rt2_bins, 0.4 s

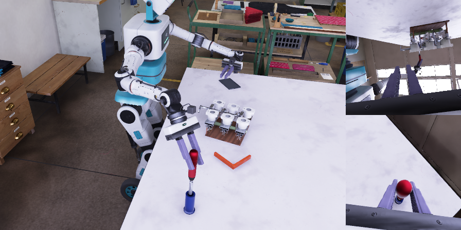R 439 -840 265, 46 -41 -79, -66 -75 0, 34. L 499 96 179, -31 -94 -16, 95 -31 0, 19. Base. Camera 501 -1699 1041, -15 82 -55, 98 19 2

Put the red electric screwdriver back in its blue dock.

0 128 128 121 128 128 128 255 128 128 128 128 128 128 218 128 128 128
